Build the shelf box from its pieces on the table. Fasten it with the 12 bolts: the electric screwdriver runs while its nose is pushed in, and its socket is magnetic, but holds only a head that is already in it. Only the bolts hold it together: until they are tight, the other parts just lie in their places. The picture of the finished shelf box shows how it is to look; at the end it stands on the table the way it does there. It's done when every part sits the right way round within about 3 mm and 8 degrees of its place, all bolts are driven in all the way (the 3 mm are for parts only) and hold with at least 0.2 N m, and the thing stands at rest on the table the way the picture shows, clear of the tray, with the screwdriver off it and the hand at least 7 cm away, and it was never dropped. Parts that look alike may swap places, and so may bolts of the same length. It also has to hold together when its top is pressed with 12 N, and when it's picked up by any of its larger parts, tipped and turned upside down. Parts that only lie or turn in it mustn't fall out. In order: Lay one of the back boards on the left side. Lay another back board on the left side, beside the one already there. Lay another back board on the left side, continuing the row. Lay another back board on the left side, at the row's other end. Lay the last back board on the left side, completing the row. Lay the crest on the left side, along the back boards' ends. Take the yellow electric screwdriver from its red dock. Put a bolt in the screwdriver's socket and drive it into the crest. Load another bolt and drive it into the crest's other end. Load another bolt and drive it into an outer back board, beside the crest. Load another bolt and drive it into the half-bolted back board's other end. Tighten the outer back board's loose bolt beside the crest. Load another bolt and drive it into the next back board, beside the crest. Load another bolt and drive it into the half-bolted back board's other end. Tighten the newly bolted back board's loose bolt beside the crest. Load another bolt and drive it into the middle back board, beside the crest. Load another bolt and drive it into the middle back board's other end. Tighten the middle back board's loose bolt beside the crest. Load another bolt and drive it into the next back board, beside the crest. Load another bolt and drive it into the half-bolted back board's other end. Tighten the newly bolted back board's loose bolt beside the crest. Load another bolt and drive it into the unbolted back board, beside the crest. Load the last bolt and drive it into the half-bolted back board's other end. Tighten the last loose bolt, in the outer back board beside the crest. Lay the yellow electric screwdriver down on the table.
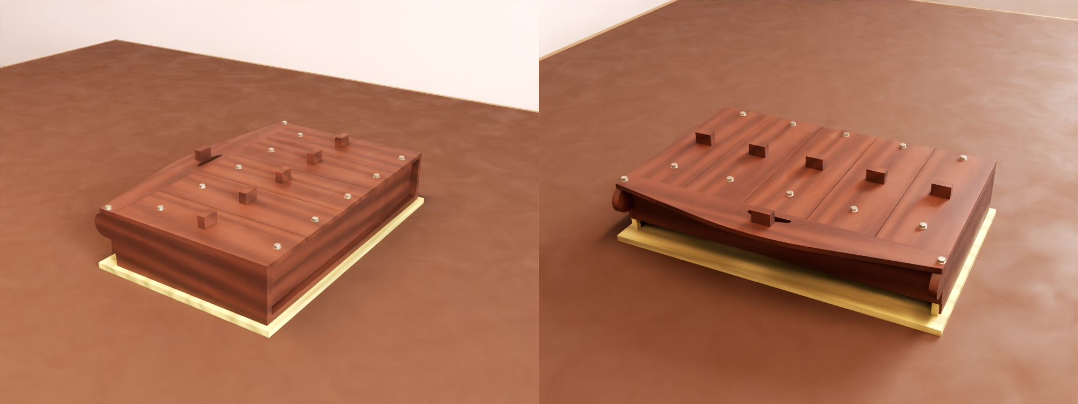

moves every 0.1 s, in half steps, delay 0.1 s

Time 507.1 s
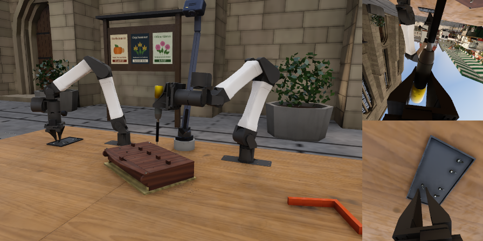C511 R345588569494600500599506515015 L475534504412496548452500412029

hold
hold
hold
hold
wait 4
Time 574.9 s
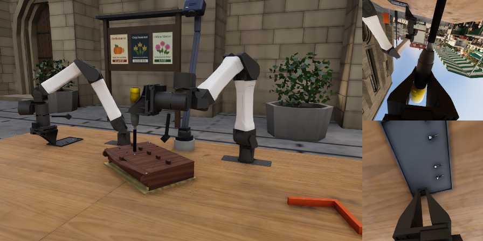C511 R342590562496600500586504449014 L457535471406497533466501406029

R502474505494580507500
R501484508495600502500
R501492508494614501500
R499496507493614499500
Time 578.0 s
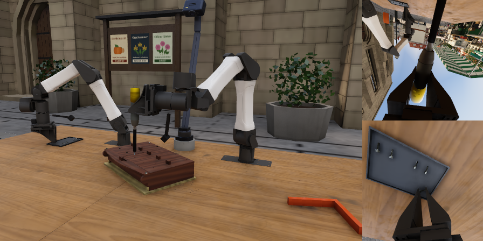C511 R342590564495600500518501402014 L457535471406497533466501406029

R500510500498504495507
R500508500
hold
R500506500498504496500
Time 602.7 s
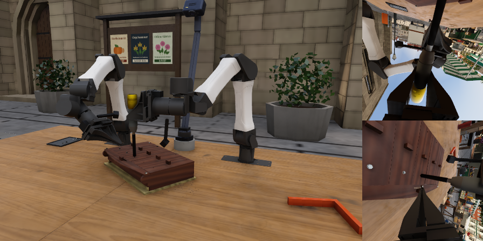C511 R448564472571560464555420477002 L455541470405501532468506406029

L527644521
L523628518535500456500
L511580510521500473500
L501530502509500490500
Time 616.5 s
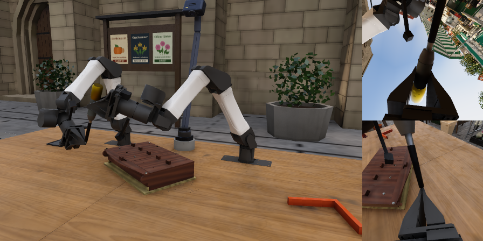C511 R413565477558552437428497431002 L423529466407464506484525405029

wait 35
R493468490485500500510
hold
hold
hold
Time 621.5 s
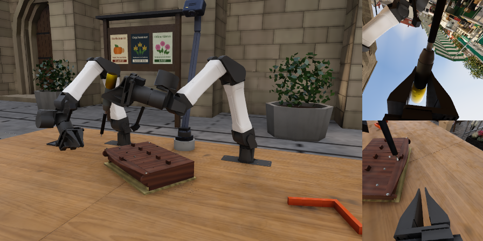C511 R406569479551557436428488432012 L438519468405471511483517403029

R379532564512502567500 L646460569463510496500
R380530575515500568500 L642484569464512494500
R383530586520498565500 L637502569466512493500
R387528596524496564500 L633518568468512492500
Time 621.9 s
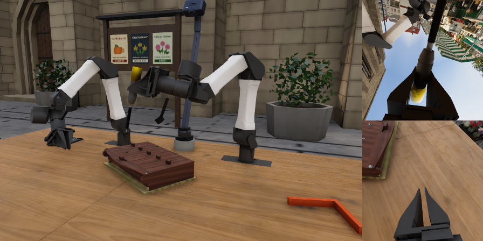C511 R390574487531570436430472435012 L458516478404478519479505402029

R392526607528496560500 L630528572469512494500
R398522615531494556500 L623536571470512496500
R403518623534492553500 L609540564474512496500
R410512629537490549500 L584540548479510498500
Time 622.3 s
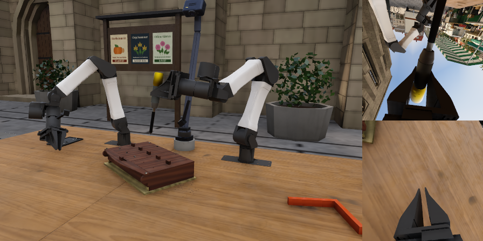C511 R375579501512582444436463433012 L476522488404486526475497403029

R418508632538488547500 L556538528486508497500
R428504639541488543500 L529538511491504495500
R435502646545486537500 L510538498497502493500
R442500656548486534500 L499528494498500495500
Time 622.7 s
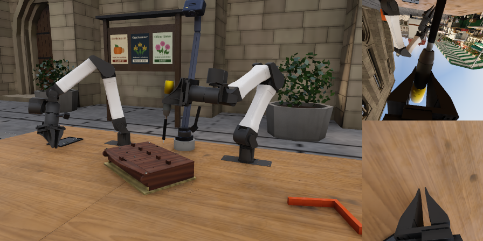C511 R363581518496590457443463426012 L484530492405492530471496405029

R448496665550486530500 L496516491497500499500
R456492672552486525500 L496510491
R466486677553484521500 L499502492
R478486674552484514500
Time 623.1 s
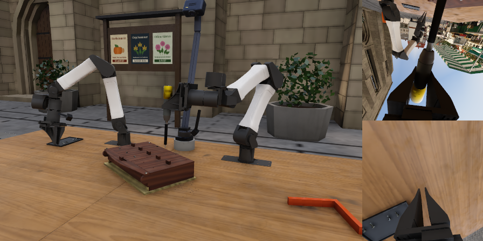C511 R355583539486596476448472419012 L483534492405496530470499405029

R491488668548486505500
R502496648542488497500
R508506619533490490500
R510514583523492488500
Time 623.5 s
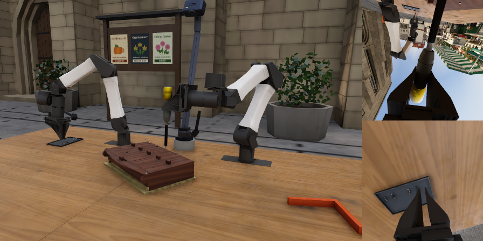C511 R353583561484599495451488414012 L483535492405496530470500405029

R512526552514494483500
R513532529507496482500
R509526516504496485500
hold
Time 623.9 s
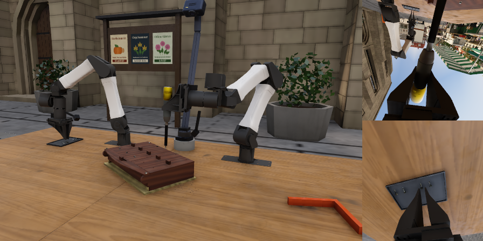C511 R355586568490600501452496412012 L483535492405496530470500405029

R498506510502498495500
hold
hold
hold
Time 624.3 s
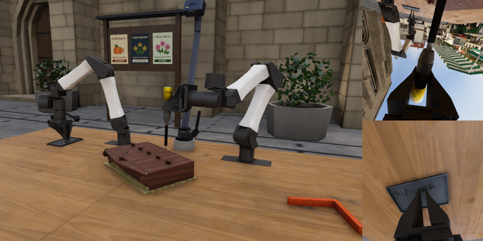C511 R355588568492600501452497412012 L483535492405496530470500405029

hold
hold
hold
hold
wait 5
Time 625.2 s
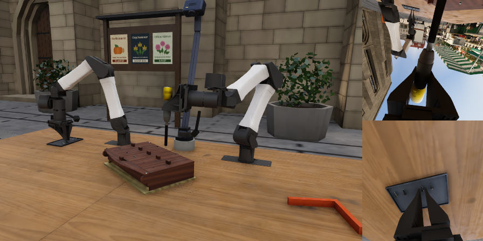C511 R355588568492600501452497412012 L483535492405496530470500405029

hold
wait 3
R503506503502500495500 L498472496490500511500
R510512498498500490500 L497458497489500516500
R514516496499500487500 L497452499488500516500
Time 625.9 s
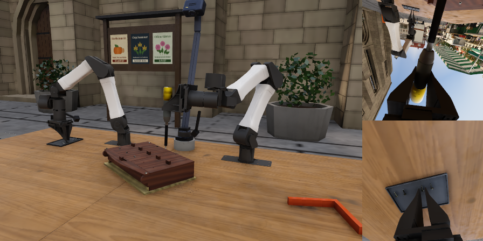C511 R355588568492600501452497412012 L483535492405496530470500405029

R514518496
R512518497497500488500
R510514498498500490500
R508514499
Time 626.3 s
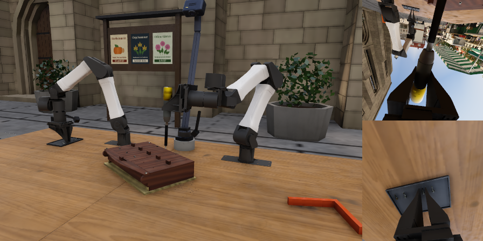C511 R356589568496600501452499412012 L483535492405496530470500405029

R507514497499500492500
R507512497499500492500
hold
hold
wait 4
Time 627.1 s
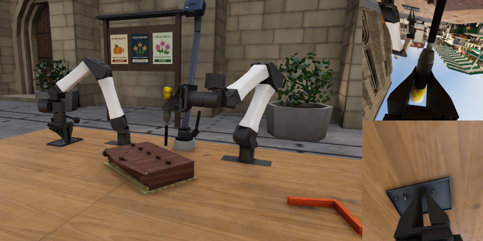C511 R357590568497600501452499412012 L483535492405496530470500405029

hold
hold
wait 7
R505508498499500494497
hold
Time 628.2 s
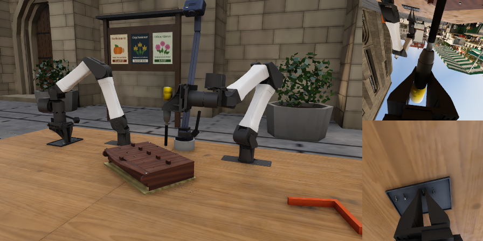C511 R357590568497600501452499412012 L483535492405496530470500405029

hold
R506508499499500494497
hold
hold
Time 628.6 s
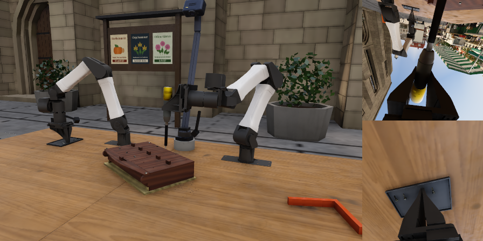C511 R357590568497600500452499412002 L483535492405496530470500405029

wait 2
R506506499
R502496499499502498500
R497484499500506504500
R493478499500518509500
R490474498500534511500
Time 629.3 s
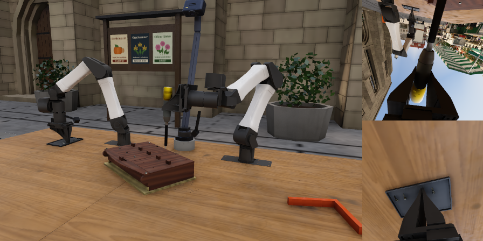C511 R357590568497600500452499412002 L483535492405496530470500405029

R484472498499558513500
R480474500497584514500
R480480504494606511500
R481488511493622510500
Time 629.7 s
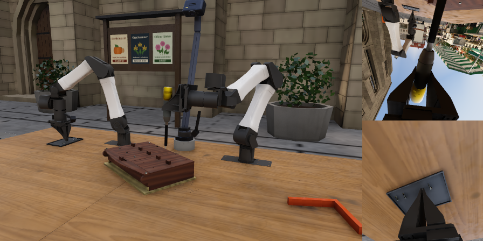C511 R354587567493600501435496424002 L483535492405496530470500405029

R480494513492618508500
R480496515494606507500
R487506515495582502500
R495518513497558497500
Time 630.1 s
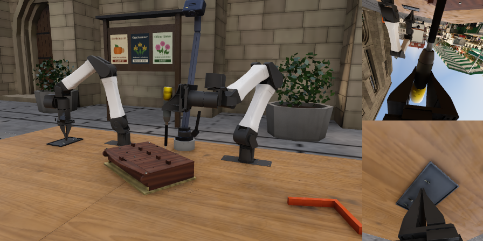C511 R353587569493600501407494463002 L483535492405496530470500405029

R500522511498536495500
R503522507
R502520505500510496500
hold
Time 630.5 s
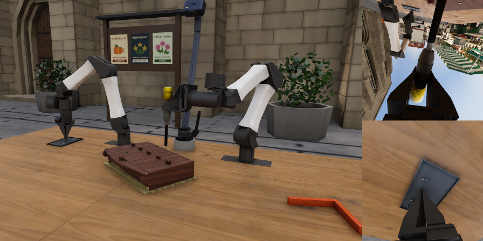C511 R353588570494600501402494480002 L483535492405496530470500405029

hold
hold
hold
hold
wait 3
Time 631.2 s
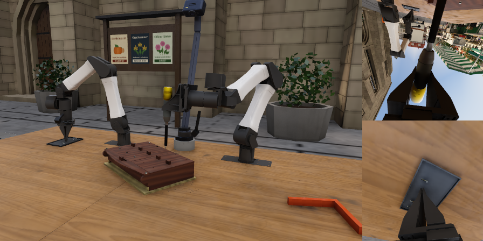C511 R353588570494600501402495480002 L483535492405496530470500405029

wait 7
R503516503
R505520502500504496500
R506522504499504494500
R508526503499504492500
R508526503
hold
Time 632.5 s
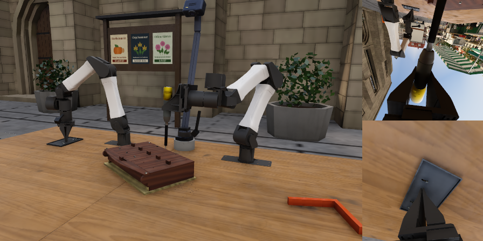C511 R353589570495600501402496480002 L483535492405496530470500405029

R505518502500504496510
hold
hold
hold
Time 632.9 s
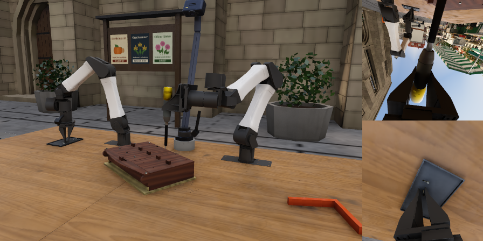C511 R354590570497600501402497480012 L483535492405496530470500405029

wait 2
R502508504500504500500
R498496505502502504500
R497486503501492508500
R500478500505476511500
R506474499506454513500
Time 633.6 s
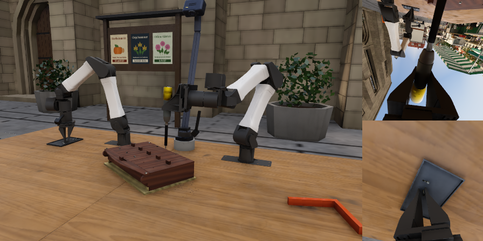C511 R354590570496600501402497480012 L483535492405496530470500405029

R516474497508426514500
R526478500509402511500
R536488497512380508500
R539496500512366503500
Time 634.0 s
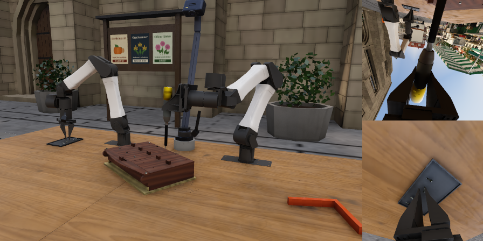C511 R355587570492600502411493455012 L483535492405496530470500405029

R539498505514358503500
R533498512514356503500
R527498517514356503500
R520496520514354503500
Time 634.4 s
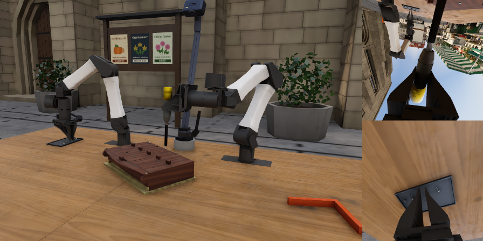C511 R360587569492600501451497413012 L483535492405496530470500405029

R510496524513354505500
R503496523513352505500
R494496522513350505500
R487494519515348504500
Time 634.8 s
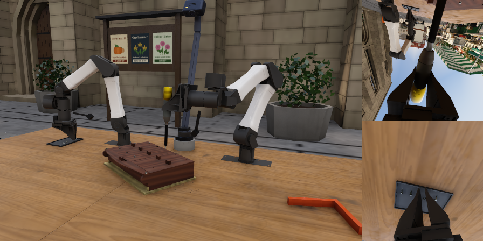C511 R363587571491600501510502401012 L483535492405496530470500405029

R478494514513350505500
R472494510513352505500
R467492506513354505500
R462492499513356505500
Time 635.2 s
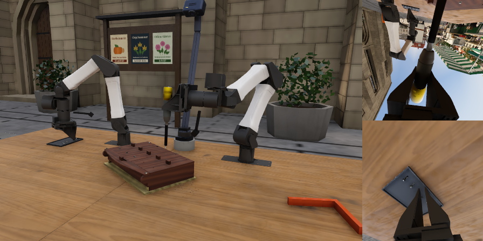C511 R361587573491600500567506426012 L483535492405496530470500405029

R459492492513356505500
R459492485511362506500
R461494480511370504500
R468498477508388503500
